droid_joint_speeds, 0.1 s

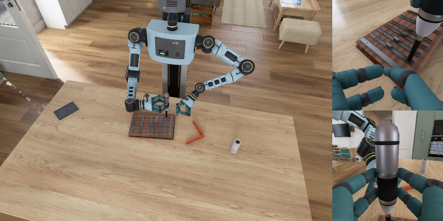R joints 20 5 -18 82 101 -89 9, 421 45 168, -28 96 1, 96 28 1, 26, tips 18 -21 131, 19 21 130, -19 21 130, -19 -21 130. L joints 46 73 -90 134 -3 -31 157, 413 122 72, 64 -51 -57, -63 -78 0, 0, tips 1 0 132, 19 -13 105, -19 -13 106, -19 13 106. Torso joints 664. Base. Camera 1277 254 1166, -62 -15 -77, -23 97 -1

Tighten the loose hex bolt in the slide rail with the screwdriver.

[-0.01, 0.01, 0.01, -0.01, 0.01, -0.01, -0.01, 0.91, 0.000, 0.000, 0.000, 0.000, 0.000, 0.000, 0.000, 0.000, 0.000, 0.000, 0.000, 0.000, 0.00, 0.00, 0.00, 0.00, 0.00, 0.00, 0.00, 1.00, 0.000, 0.000, 0.000, 0.000, 0.000, 0.000, 0.000, 0.000, 0.000, 0.000, 0.000, 0.000, -0.001, 0.000, 0.000, 0.00]
